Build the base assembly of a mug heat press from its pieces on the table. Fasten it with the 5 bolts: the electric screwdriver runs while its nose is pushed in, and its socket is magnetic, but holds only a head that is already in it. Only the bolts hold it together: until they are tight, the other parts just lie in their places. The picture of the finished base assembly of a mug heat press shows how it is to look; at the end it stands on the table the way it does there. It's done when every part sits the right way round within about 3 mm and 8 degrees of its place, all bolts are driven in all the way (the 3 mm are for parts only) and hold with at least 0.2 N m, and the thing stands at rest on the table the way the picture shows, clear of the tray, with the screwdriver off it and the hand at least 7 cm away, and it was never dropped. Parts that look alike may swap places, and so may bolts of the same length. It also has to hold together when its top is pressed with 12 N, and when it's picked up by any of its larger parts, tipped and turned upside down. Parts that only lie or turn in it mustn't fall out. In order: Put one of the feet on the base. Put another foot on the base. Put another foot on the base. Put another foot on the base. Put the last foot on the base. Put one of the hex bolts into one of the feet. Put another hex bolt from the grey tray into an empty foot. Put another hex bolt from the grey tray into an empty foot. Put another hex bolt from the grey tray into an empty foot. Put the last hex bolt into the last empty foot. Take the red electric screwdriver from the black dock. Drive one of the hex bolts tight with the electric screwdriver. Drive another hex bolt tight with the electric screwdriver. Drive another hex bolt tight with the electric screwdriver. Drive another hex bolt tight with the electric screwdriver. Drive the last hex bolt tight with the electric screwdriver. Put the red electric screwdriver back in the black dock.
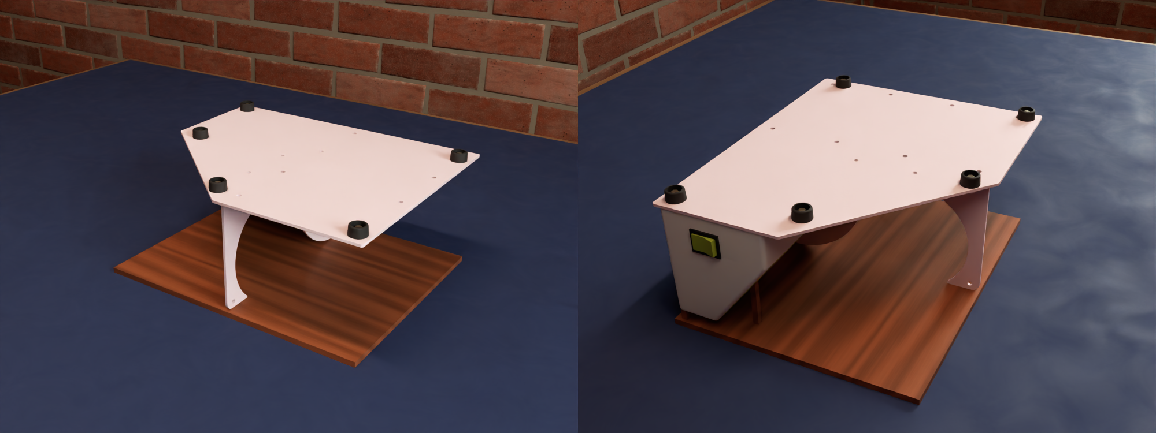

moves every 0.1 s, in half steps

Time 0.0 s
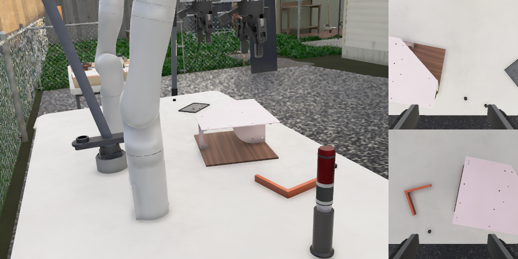C519 R539541531497600500469499595085e490453471 L509539624498600499469500595085e432452637

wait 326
L501502503500498500460
L505510509499496502460
L514520519497490503460
L522532532493482506465
L530544544491476507500
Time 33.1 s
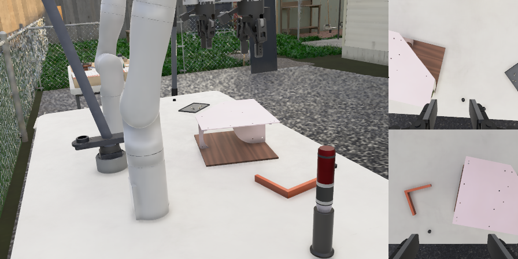C519 R539541531497600500469499595085e490453471 L512543627496600497462502593046e436453640

L539558554490472509500
L544562558489468511500
L542564562487466510500
L542564562487468510500
L543564564488468508500
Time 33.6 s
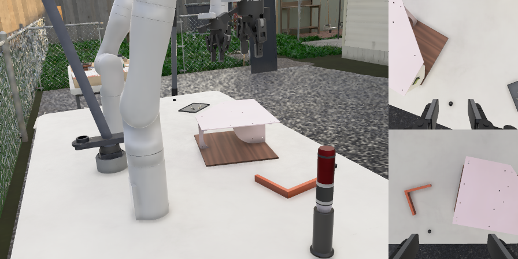C519 R538541531497600500469499595085e490453471 L522560643489598484437506577040e454461653

L543566566490468509500
L541566566488468508500
L538568562487468510500
L539568565487466510500
L543566560487468510500
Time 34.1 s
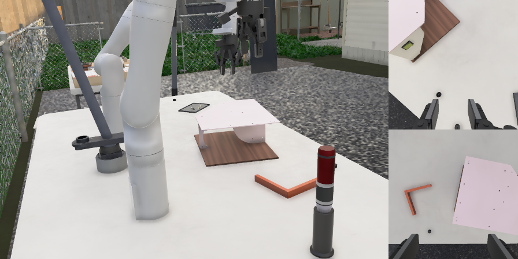C519 R539541531497600501469499595085e490453471 L533578660487594469416506554040e470476669

L544564563488468508500
L543566560486468507500
L541568564486468507500
L541572559488470508500
L538570550489472506500
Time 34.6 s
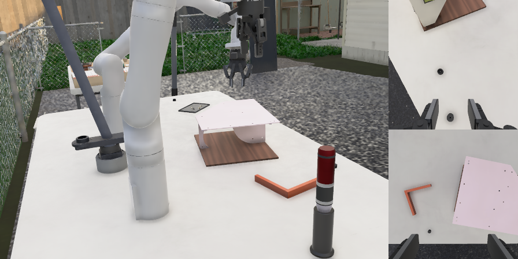C519 R539541531497600500469499595085e490453471 L543594675489589456404503529040e483500684

L531566540491478505500
L520560532494484504500
L512548518495490502500
L504536510
L501520503
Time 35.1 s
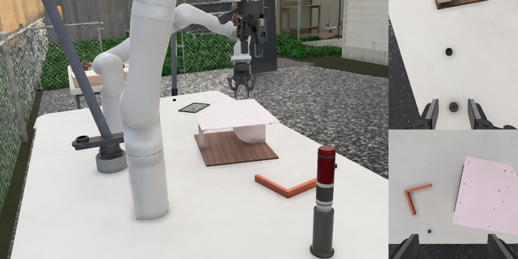C519 R539541531497600500469499595085e490453471 L549610683493585448401500514040e488517691

hold
hold
hold
hold
L500500500
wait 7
L500504500
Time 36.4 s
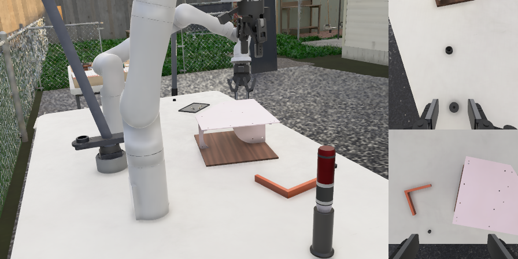C519 R539541531497600500469499595085e490453471 L549611683493586449401500514040e488516691

L499510502
L499520502
L499526504
L499532504
L499534502
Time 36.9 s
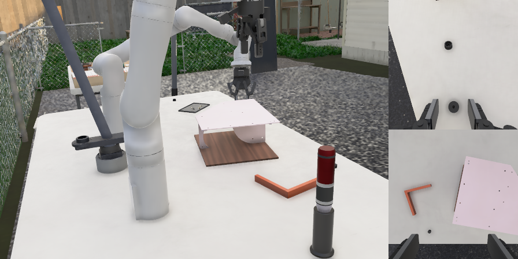C519 R539541531497600500469499595085e490453471 L549616684493586449401500514040e489519692

L500532500
L500526500
L500516500
L500508500
hold
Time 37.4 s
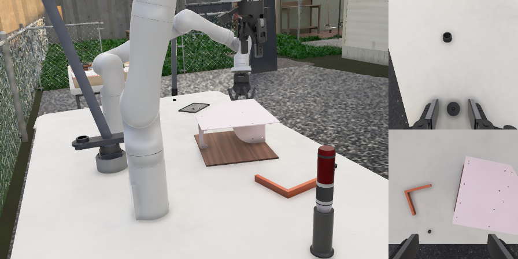C519 R539541531497600500469499595085e490453471 L549622684493586449401500514040e489522692

hold
L500500500500500500460
hold
hold
hold
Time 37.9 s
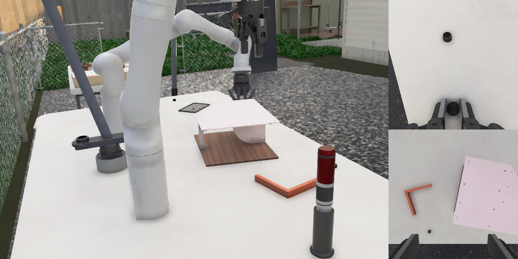C519 R539541531497600500469499595085e490453471 L549622684493586449401500514016e489523692

hold
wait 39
R500500500500500500460 L500498500
R497498503499498497460 L500492500
R491498505496496494460 L501484498
R481496510493492491460 L498472493497498501500
